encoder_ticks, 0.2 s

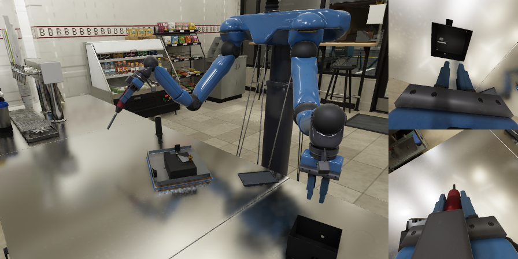R joints 14 36 105 0 -97 5, 689 -369 297, 69 -17 -71, -30 -95 -7, 36. L joints 35 52 60 0 -112 161, 586 564 166, -1 0 -100, 26 -96 0, 20. Torso joints 596. Base. Camera 1234 821 597, -60 -72 -35, -76 65 -3
2209,2460,3247,2052,947,2105,36,2442,2636,2736,2048,773,3875,20,596,0,0,2048

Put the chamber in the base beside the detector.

2209,2460,3249,2052,947,2105,0,2436,2631,2735,2048,779,3880,20,597,0,0,2048
